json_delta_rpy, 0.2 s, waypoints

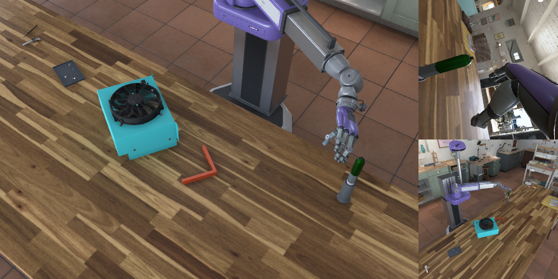R 571 675 249, 64 -15 -76, 59 72 36, 93, tips 15 -10 122, 21 103 119, 4 105 123, -13 105 120, -28 101 99. Base. Camera 1494 859 1344, -51 -37 -77, -59 81 0

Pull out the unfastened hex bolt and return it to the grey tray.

{"arm": {"position": {"x": -19.8, "y": 37.6, "z": -6.8}, "rotation": {"roll": -5.0, "pitch": -6.2, "yaw": 5.8}, "thumb": {"thumb_x": 0.0, "thumb_y": 0.1, "thumb_z": 0.0}, "index": {"index_x": 0.0, "index_y": 0.1, "index_z": 0.4}, "middle": {"middle_x": 0.3, "middle_y": -0.6, "middle_z": 0.8}, "ring": {"ring_x": -0.4, "ring_y": -0.1, "ring_z": -0.3}, "little": {"little_x": 0.1, "little_y": 0.2, "little_z": -0.1}}}
